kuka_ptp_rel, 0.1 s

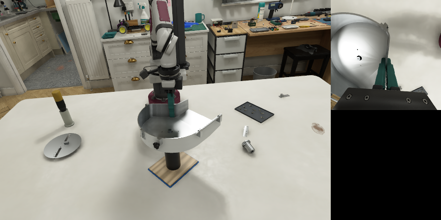R joints -7 18 109 -17 60 -90, 367 41 180, 4 -1 -100, -99 16 -4, 3. Camera 993 50 613, -83 -4 -56, 1 100 -9

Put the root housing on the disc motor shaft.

PTP_REL {A1 0.10, A2 0.37, A3 0.38, A4 0.27, A5 -0.91, A6 0.19}
GRIP(0.0)
